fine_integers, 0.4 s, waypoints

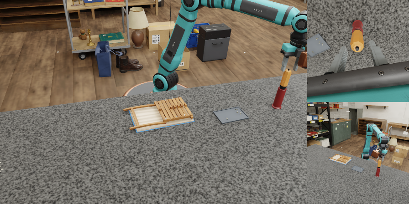R 749 227 226, 0 0 -100, 47 88 0, 48. Base. Camera 1378 -928 855, -69 43 -58, 53 85 0
74891,22652,22571,7529,30458,-33,4833,0,0,0

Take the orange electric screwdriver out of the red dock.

74801,22546,15986,8270,30260,-35,4831,-2,-2,-2
